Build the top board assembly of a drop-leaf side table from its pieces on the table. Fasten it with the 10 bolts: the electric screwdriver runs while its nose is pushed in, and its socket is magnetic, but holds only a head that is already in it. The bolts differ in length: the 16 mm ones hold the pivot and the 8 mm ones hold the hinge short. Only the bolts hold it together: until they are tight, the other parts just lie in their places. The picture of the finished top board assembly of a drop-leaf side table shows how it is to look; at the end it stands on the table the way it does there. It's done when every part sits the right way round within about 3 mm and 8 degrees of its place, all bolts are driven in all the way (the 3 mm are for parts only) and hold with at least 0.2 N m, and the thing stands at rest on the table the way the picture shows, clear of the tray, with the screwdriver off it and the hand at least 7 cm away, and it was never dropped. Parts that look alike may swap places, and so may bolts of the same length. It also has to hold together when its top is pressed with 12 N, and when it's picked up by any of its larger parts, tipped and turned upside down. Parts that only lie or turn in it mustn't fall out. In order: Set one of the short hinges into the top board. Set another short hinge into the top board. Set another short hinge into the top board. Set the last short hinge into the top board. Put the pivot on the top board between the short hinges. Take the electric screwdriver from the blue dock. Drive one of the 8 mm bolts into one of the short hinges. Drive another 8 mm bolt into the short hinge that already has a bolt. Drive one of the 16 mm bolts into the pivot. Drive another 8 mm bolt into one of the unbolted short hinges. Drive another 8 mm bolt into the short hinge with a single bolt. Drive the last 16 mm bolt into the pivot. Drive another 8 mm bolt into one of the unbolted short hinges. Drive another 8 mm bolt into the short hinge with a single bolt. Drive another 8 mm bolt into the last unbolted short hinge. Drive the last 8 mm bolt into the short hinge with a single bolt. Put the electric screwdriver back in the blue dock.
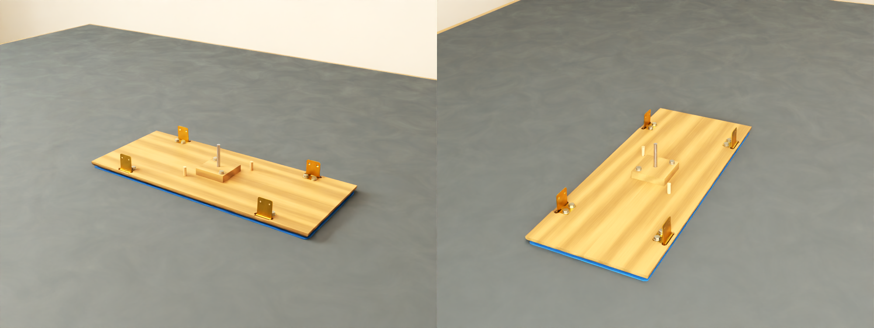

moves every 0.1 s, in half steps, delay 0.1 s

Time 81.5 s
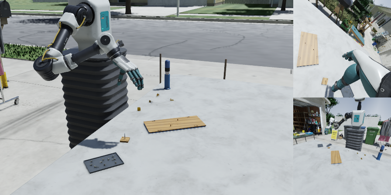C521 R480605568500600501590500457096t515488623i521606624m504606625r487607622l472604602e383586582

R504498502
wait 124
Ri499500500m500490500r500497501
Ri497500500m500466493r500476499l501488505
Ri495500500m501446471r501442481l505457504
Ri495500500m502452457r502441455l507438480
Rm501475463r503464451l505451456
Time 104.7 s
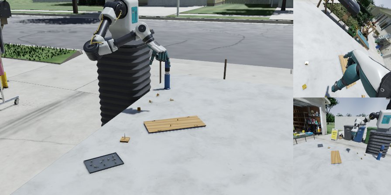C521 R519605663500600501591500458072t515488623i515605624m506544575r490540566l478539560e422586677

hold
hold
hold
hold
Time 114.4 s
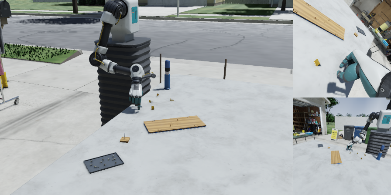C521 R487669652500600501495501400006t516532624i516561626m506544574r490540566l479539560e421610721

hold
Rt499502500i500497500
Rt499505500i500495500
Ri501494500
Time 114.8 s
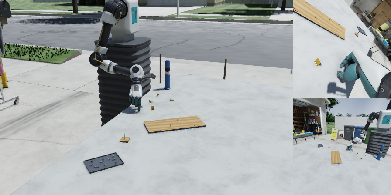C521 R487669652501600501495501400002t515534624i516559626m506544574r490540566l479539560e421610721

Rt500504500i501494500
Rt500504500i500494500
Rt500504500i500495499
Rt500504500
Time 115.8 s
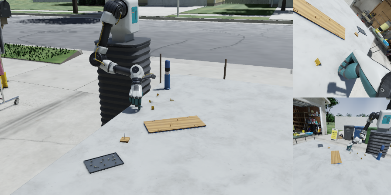C521 R487669652500600501495501400000t515540624i517550625m507544572r490540563l479539557e420610721

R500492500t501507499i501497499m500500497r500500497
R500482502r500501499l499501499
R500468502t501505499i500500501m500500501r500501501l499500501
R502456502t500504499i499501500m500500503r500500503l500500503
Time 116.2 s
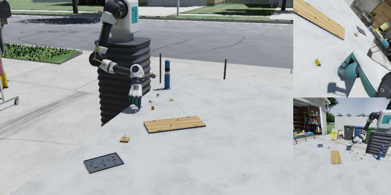C521 R487667652500600501495501400000t515539625i517550625m506544569r490540561l479540554e419609720

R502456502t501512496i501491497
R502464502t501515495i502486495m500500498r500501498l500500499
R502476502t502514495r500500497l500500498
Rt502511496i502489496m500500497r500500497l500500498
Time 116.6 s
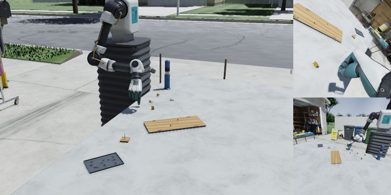C521 R487659652501600501495501400000t514541625i517551625m506544570r490541561l479540556e417608718

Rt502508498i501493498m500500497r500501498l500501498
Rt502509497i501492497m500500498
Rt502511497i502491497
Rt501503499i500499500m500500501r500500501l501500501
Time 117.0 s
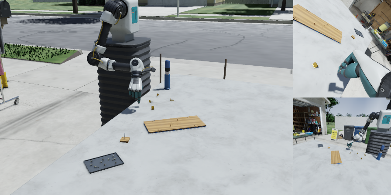C521 R487659652500600501495501400000t514540625i517550625m506544566r490542559l478541554e417608718

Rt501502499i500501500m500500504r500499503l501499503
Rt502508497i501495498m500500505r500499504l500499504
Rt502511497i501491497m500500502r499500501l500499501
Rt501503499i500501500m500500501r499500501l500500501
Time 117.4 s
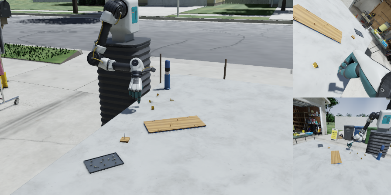C521 R487659652500600501495501400000t514540625i517550625m506544571r490541562l479540557e417608718

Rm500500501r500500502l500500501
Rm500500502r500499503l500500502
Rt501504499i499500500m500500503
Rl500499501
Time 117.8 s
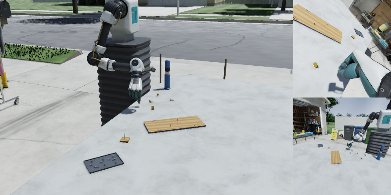C521 R487659652500600501495501400000t514539625i517550625m506544573r490540565l479540558e417608718

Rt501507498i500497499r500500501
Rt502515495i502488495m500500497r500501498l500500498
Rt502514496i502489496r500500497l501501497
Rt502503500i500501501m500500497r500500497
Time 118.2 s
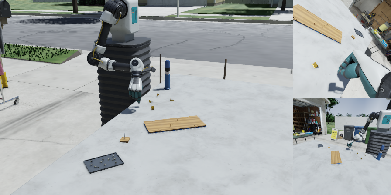C521 R487659652500600501495501400000t513540625i517549625m506544571r490541563l479539557e417608718

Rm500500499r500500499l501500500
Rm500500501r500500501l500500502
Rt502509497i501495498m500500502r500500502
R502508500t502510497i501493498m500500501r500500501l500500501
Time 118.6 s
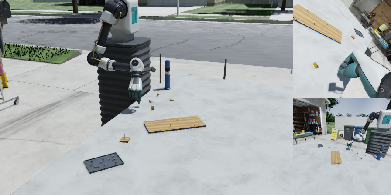C521 R487659652500600501495501400000t514540625i517551625m506544571r490540563l479540558e417608718

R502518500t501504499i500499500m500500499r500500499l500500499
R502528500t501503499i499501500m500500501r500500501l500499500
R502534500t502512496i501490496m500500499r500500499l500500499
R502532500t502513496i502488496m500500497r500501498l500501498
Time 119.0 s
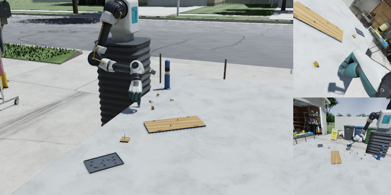C521 R487664652500600501495501400000t514541625i517552626m506544572r490540564l479539557e419609719

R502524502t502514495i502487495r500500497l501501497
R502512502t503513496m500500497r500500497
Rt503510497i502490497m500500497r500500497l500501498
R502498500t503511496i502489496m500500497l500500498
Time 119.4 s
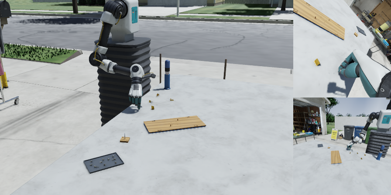C521 R487668652500600501495501400000t513542625i517551625m507544567r490541560l479540554e420610721

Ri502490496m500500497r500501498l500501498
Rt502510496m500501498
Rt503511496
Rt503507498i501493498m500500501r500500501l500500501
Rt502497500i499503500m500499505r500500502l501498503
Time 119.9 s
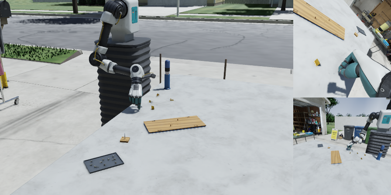C521 R487668652501600501495501400000t513542624i517551625m507545564r490541558l479541552e420610720

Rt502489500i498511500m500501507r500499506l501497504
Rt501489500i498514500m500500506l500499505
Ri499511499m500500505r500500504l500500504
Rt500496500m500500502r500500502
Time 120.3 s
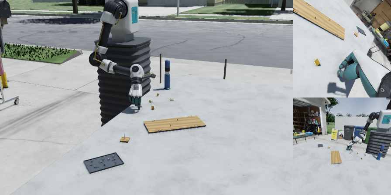C521 R487668652501600501495501400006t515532625i516562626m507544572r490540564l479539558e420610720

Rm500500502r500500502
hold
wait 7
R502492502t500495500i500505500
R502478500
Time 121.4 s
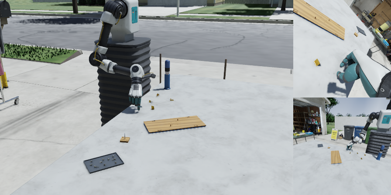C521 R487668652500600501495501400010t515530624i515565625m507544574r490540566l479539559e420610720

R502462498t500490500i500510500
R502452498t500488500i499511500
R502450500
R502458502
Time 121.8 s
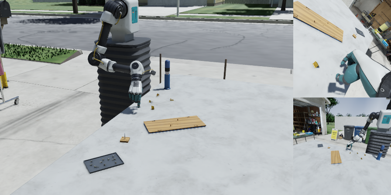C521 R487661651501600501495501400028t515518625i515577625m507544574r490540566l479539559e418608717

R502472502
R502488502
hold
hold
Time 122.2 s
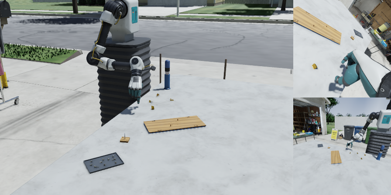C521 R487656651500600501495501400032t515514624i515579625m507544574r490540566l479539559e417608716

hold
hold
R502496502
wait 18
R512498502
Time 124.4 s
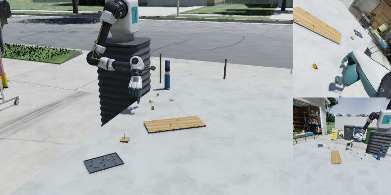C521 R487656652500600501495501400032t515514624i515579625m507544574r490540566l479539559e417608716

R524498505
R544498510500498500500
R562496514500496502500
R572498515500496502500
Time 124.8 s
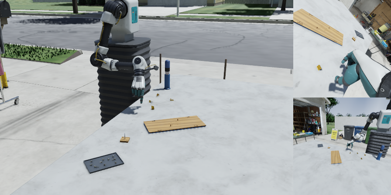C521 R495656653500600501496501400032t515514624i515579625m507544574r490540566l479539559e427612720

R570500512500496500500
R556500512500496500500
R540498509
R524498507500498500500
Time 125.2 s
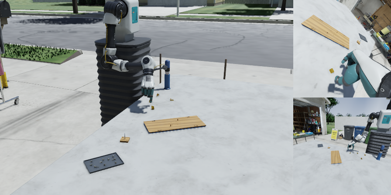C521 R507656655500600501499501400032t515514624i515579625m507544574r490540566l479539559e440615725

hold
hold
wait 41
R500498502500502500500t500504500i500498500
R500502502500508500500t501509499i501493499m500499498r500500499l500500499
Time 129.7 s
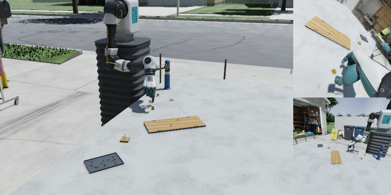C521 R508656656500600501499501400032t515515624i515579625m507544574r490540566l479539559e441615725

R502506500500518500500t500511499i501490499m500500497r500500497l500500497
R502508500500526500500t500512498i501489499m500500497
R502510502500530500500t500507499m500500497r500500497l501500497
R502512502498534500500t501508499i501493499m500500497r500500497l501501498
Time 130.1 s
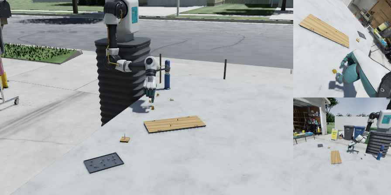C521 R508658656500600501485501401014t515527623i516568624m507544571r490540563l479539556e445615726

R502514504498536500500t500504500i500496500m500500497r500500497l500501498
R502512502500536500500t500506499i500495499m500500497r500500497l500500498
R502512502500534500500t500503500i500497500m500500497r500500497l500500498
R500510500500530500500t500505499i500495499m500500497l500501498
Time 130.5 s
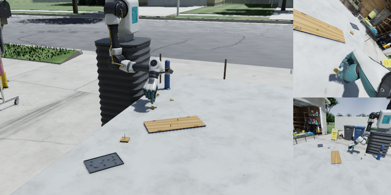C521 R508661656501600501461501408004t516534622i516562623m507544567r490540560l479540554e452615726

R500512500500524500500t500502500i500498500m500500497r500501498l500501498
R500518500500516500500t500505499i500496499m500501498
R502524502500508500500t500504499i500496499m500501498r500501498l500501499
R500526504t500504499r499501499
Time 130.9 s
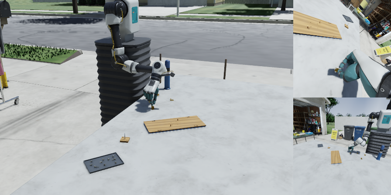C521 R508665655501600501447501415000t516538622i516558623m507544564r490541557l479541552e456615725

R500520504t500503500i500497500r499501499
Rr499501499
R500500502t500502500i500497500r500501499
Rt500503499i500496499
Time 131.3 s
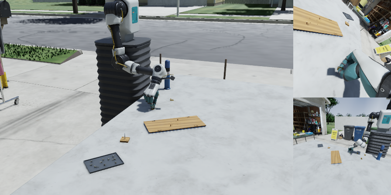C521 R508669656501600501446501416000t516541622i516555623m507545563r490542556l478542551e456615725

hold
Rt500504499
hold
hold
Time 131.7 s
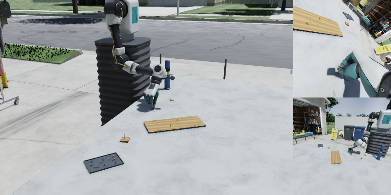C521 R508669656501600501447501416000t516542622i517554623m507545563r490543556l478542551e456615725

Ri501496499
hold
hold
Ri500495498
R500496500t500504499
